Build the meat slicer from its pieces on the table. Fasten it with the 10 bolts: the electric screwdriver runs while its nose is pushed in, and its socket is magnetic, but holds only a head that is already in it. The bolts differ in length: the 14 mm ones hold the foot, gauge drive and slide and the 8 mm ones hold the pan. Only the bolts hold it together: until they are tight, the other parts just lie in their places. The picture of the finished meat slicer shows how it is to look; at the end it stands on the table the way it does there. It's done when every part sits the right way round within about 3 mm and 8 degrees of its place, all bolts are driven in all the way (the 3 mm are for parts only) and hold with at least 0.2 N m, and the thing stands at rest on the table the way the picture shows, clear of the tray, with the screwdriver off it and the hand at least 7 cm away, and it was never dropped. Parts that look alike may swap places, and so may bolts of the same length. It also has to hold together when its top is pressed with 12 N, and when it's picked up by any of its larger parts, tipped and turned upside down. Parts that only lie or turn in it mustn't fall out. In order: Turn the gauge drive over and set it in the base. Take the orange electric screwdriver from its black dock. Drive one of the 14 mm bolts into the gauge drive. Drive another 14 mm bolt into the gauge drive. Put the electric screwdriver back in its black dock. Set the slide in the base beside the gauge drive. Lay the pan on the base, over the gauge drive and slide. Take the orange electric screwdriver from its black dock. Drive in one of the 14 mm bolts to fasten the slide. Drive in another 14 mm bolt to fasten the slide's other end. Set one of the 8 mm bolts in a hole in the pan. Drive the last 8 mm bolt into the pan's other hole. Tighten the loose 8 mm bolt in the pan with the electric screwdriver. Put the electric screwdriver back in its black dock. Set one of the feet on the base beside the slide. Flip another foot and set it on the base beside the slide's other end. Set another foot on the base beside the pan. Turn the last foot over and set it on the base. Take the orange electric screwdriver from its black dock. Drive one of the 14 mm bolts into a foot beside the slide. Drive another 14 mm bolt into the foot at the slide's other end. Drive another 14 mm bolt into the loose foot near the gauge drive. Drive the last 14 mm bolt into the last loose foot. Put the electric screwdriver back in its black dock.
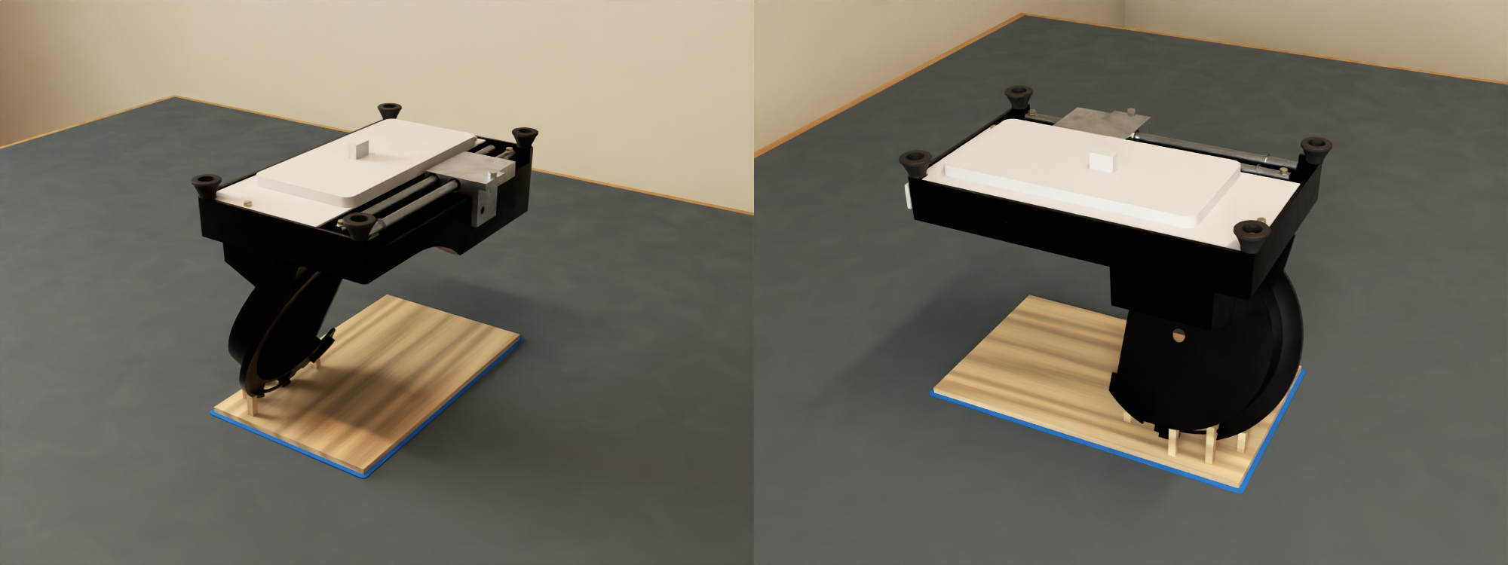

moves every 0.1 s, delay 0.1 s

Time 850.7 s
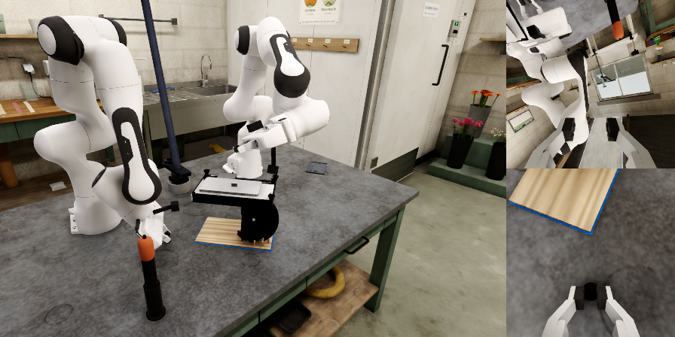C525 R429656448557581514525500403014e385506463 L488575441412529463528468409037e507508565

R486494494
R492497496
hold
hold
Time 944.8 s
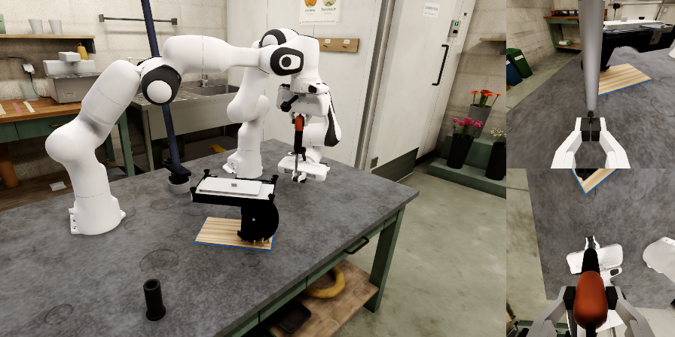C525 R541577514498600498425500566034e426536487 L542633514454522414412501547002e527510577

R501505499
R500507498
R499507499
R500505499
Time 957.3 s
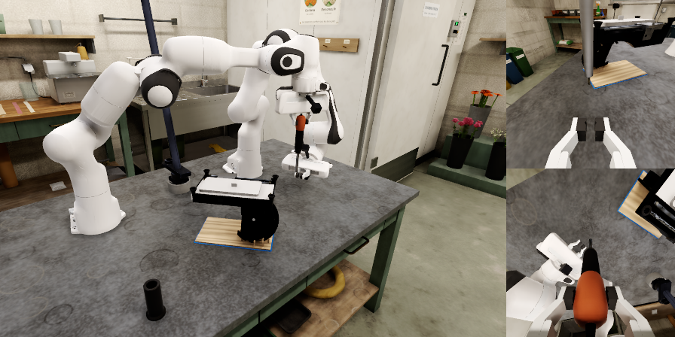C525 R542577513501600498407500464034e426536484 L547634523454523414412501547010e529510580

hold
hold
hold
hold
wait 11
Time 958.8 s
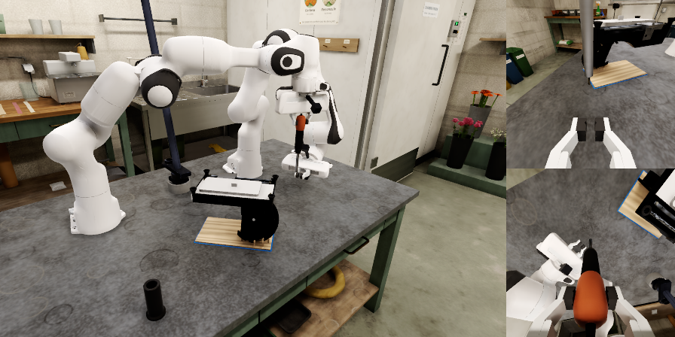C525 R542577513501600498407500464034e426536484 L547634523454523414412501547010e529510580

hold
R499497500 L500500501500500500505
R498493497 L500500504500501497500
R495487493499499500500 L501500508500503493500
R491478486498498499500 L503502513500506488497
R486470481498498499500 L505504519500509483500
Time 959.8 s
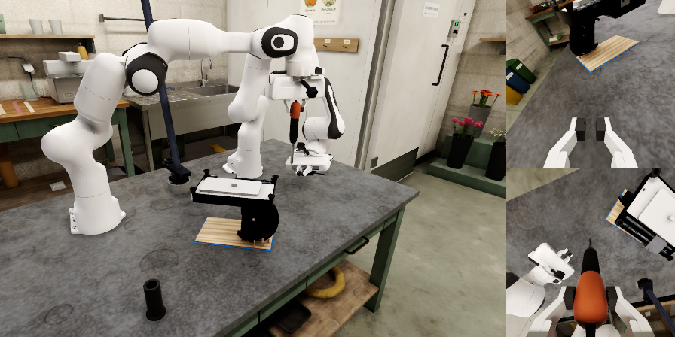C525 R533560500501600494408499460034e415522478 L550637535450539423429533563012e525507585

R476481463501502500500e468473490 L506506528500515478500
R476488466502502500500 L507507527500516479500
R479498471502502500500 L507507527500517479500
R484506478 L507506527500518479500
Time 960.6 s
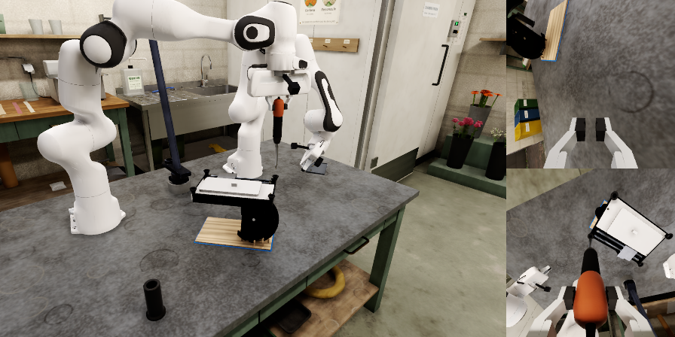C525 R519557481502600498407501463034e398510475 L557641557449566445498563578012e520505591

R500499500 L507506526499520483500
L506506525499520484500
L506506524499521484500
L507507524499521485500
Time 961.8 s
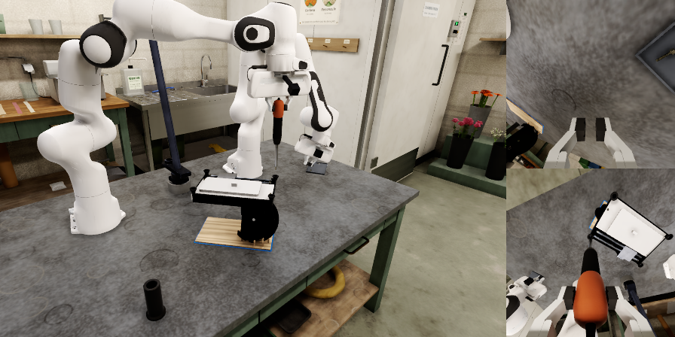C525 R519557481502600498407501463034e398510475 L568648588466592480590538521012e519504595

L506505525500524489500
L506505525500523490500
L506505524501523490500
L506504523501524490500
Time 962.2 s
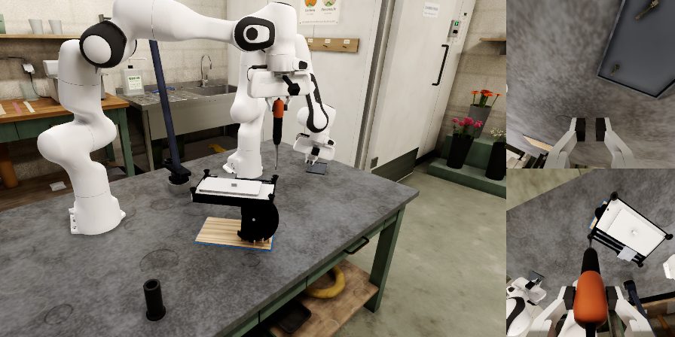C525 R519557481502600497407501463034e398510475 L571650598475596489596523486012e519504597

L506504523501524490500
L506504523501524491500
L507505523502524491500
L507506523502524491500
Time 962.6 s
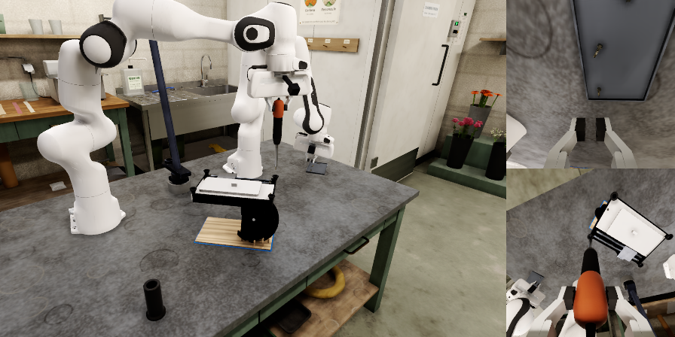C525 R519557481502600498407501463034e398510475 L574651608487599495587510452012e522505598

L507506523502523492500
L506505521502520493500
L504504516502514495500
L501502510502508497500
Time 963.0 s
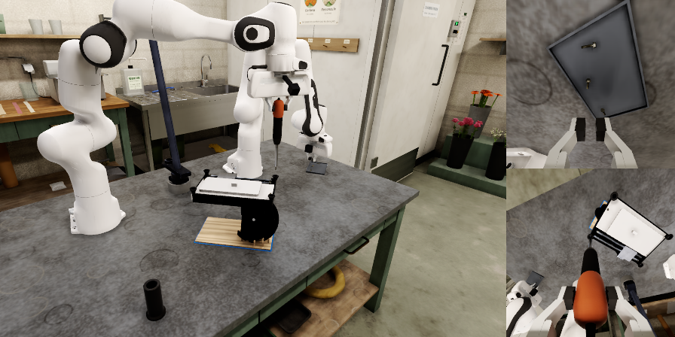C525 R519557481502600497407501463034e398510475 L577653617497600500568502426012e526506599

L500501504501504498500
hold
hold
hold
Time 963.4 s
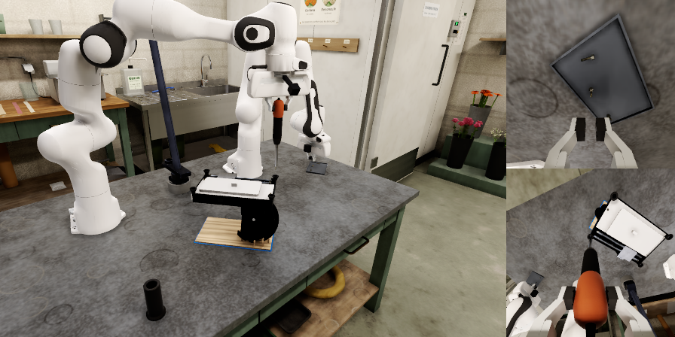C525 R519557481502600497407501463034e398510475 L578654618500600501563501423012e527507600

L500500500
hold
hold
hold
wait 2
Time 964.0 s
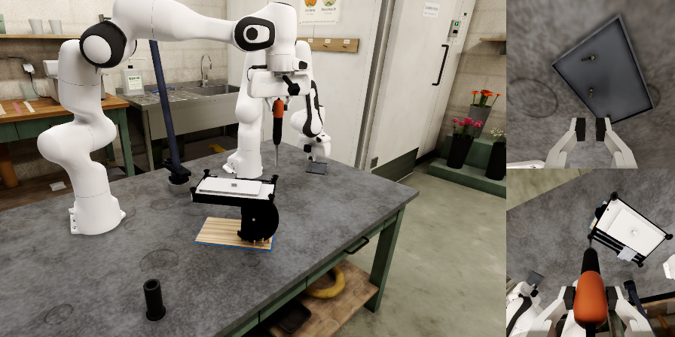C525 R519557481502600497407501463034e398510475 L578654618500600501564501423012e527507600

hold
hold
hold
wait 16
R500501500 L502502502
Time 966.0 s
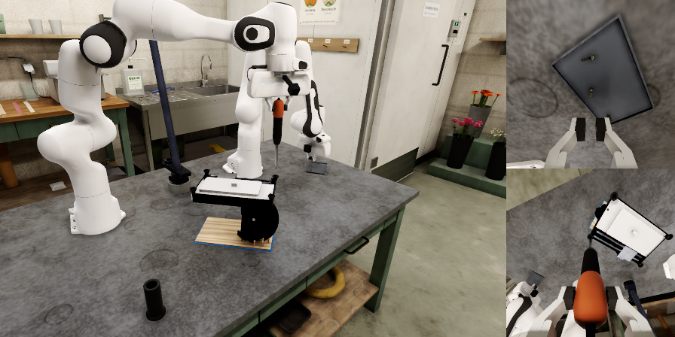C525 R519557481502600497407501463034e398510475 L578654618500600501564501423012e527507600

R499505500 L504506504500499500500
R500509500 L506512506
R501513501 L508516508500498500500
R501513501 L507517507
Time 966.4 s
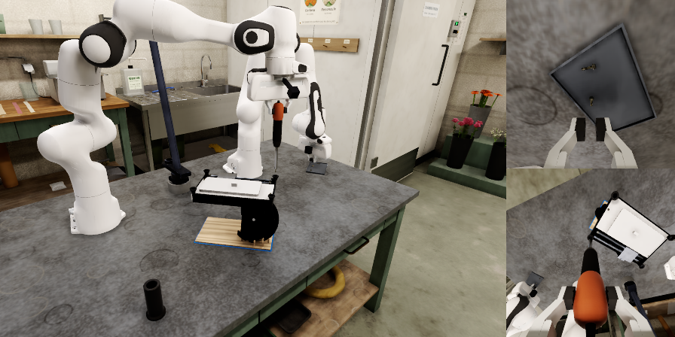C525 R519561481502600497407501463034e398510475 L580658621500600501565501424012e533510601

R500510500500500501500 L505514504500499500500
R500505500 L502510501
R500502500 L501507500
R500501500 L501505500
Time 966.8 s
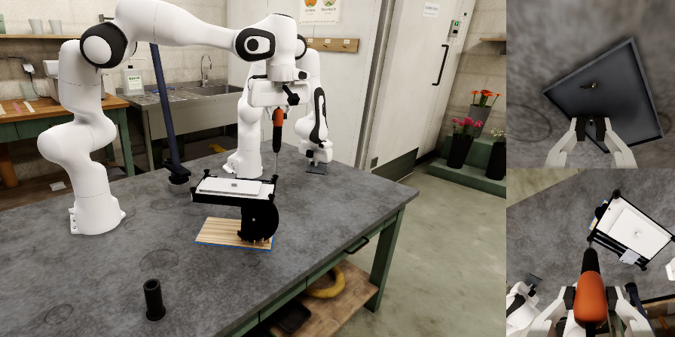C525 R519564482501600498407500463034e399510474 L581663622499600501566501425012e539514603

R499501500 L501503501
R500502500
R500502500
L500500500
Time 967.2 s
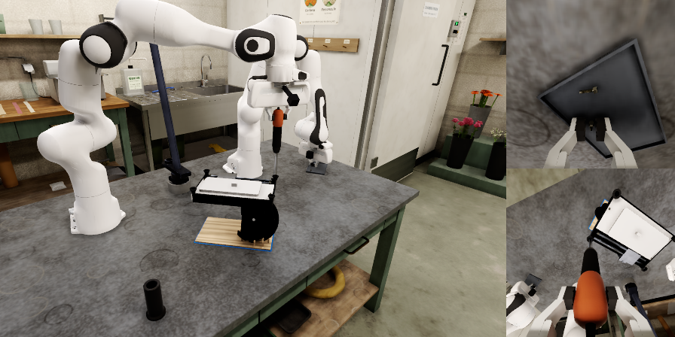C525 R519565482501600498407500463034e399510474 L582664622500600501566501425012e540514603

R500502500
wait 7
R500500500
R501499500
R501497500
R502496500
R501497500
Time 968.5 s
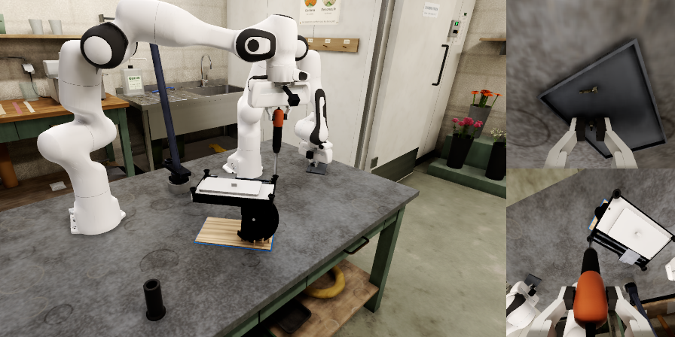C525 R519564481501600498407500463034e399511474 L582664622500600501566501425012e540514604

hold
R500501499
R500501499
R500502500
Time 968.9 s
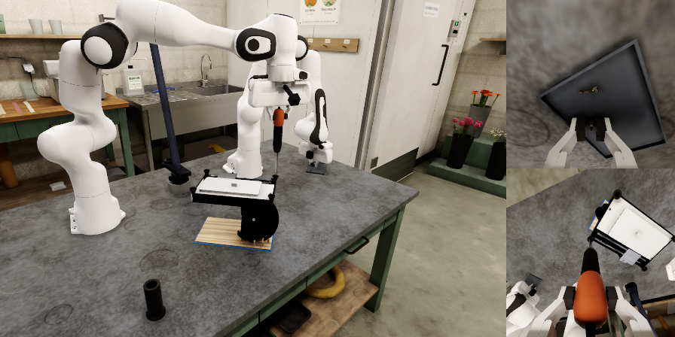C525 R519564481501600498407500463034e399511474 L582664622500600501566501425012e540514604

R500502501
hold
hold
R500503500
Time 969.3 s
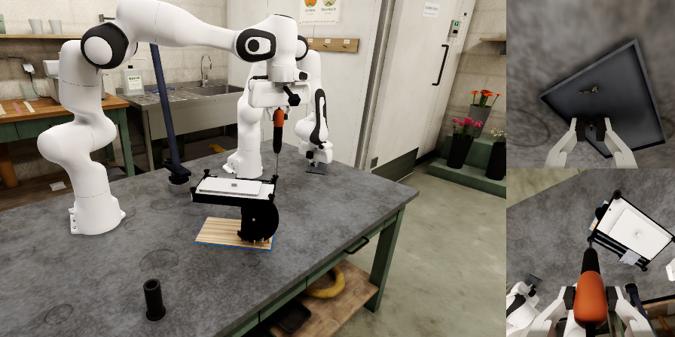C525 R519565481501600497407500463034e399511474 L582664622500600501566501425012e540514604

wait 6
R500501500
R500499501
R499498500
R499496500
hold
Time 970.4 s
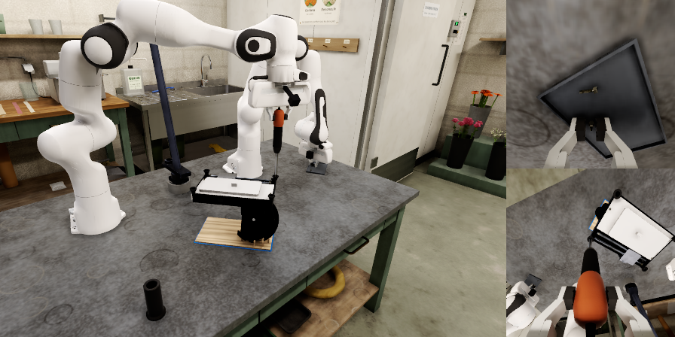C525 R519564482501600497407500463034e399511474 L582664622500600501566501425012e540514604

hold
R501500500
R501501500
R500501500
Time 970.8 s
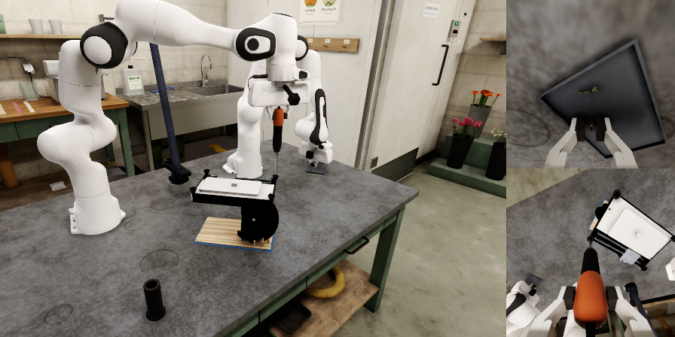C525 R519564481501600498407500463034e399511474 L582664622500600501566501425012e540514604

R500502500
R500502500
hold
R500500500
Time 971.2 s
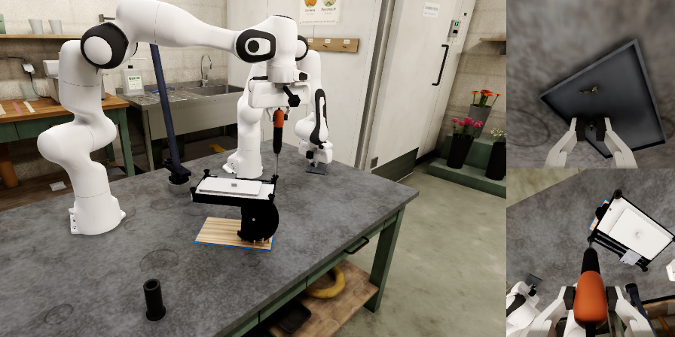C525 R519565482501600498407500463034e399511474 L582664622500600501566501425012e540514604

hold
hold
hold
hold
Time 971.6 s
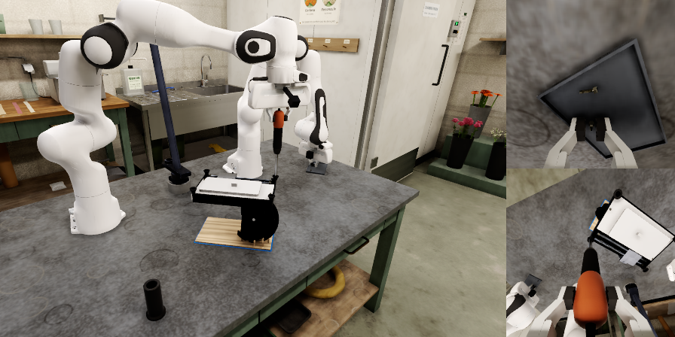C525 R519565482501600498407500463034e399511474 L582664622500600501566501425012e540514604

hold
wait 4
R499499500
hold
hold
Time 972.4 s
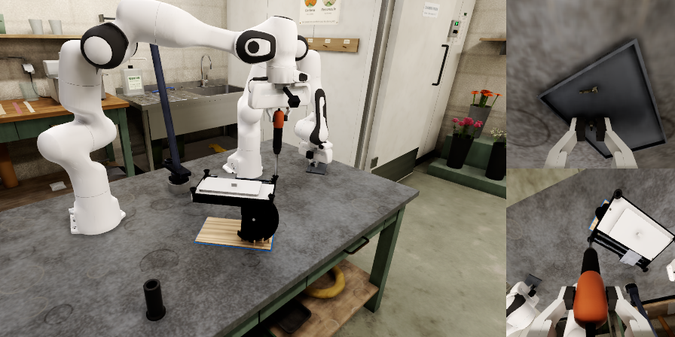C525 R519565482501600498407500463034e399510474 L582664622500600501566501425012e540514604

R500501500
hold
R500502499
hold
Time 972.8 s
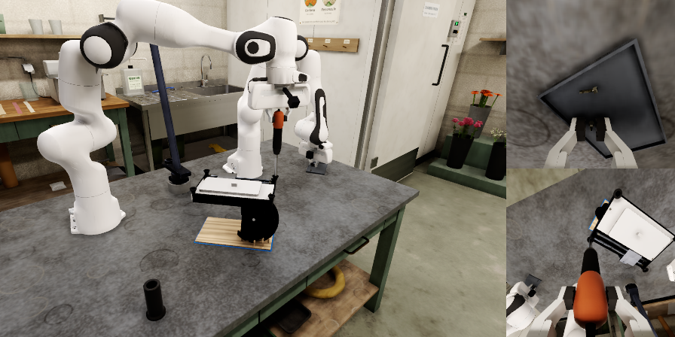C525 R519566482501600498407500463034e399511474 L582664622500600501566501425012e540514604

R500501500
hold
hold
hold
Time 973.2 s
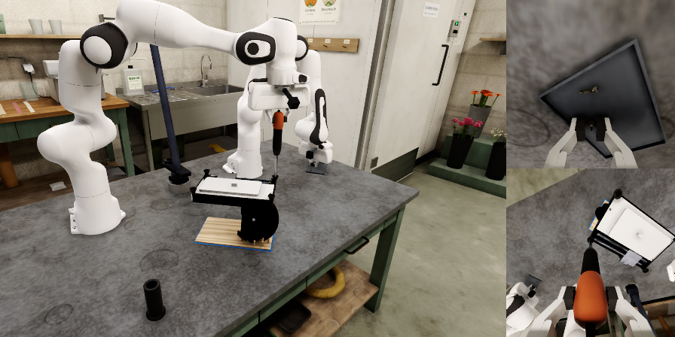C525 R519566481501600497407500463034e399511474 L582664622500600501566501425012e540514604

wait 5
L500500500500500500488
R500501500
R500503500
R500504500
R500504500
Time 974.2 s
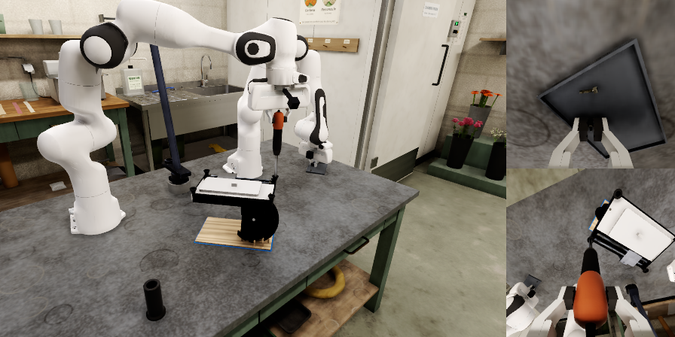C525 R519567481501600497407500463034e399511474 L582664622500600501566501425006e540514604

R500504500
hold
R500504500
hold
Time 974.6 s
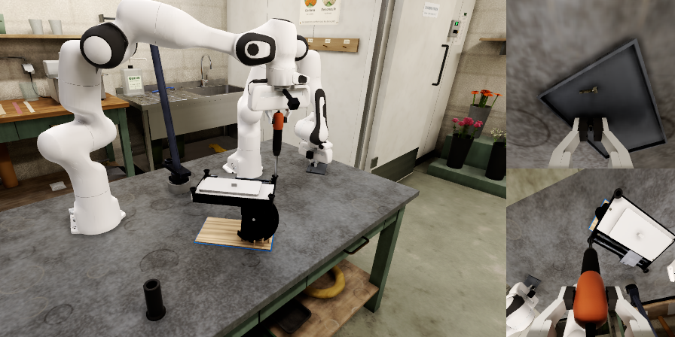C525 R519567481501600497407500463034e399511474 L582664622500600501566501425006e540514604

hold
hold
hold
hold
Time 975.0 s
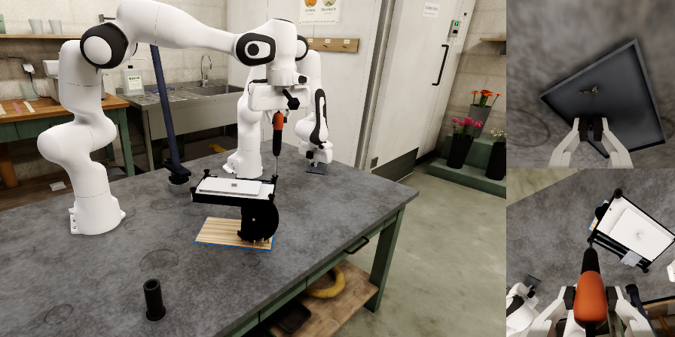C525 R519567482501600497407500463034e399511474 L582664622500600501566501425006e540514604

R500504500
hold
hold
hold
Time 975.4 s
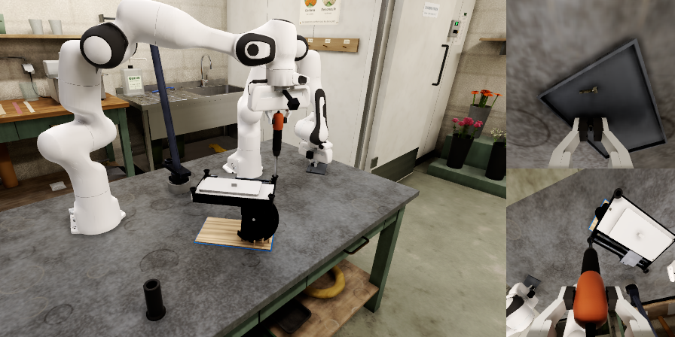C525 R519567482501600497407500463034e399511474 L582664622500600501566501425006e540514604

hold
hold
hold
hold
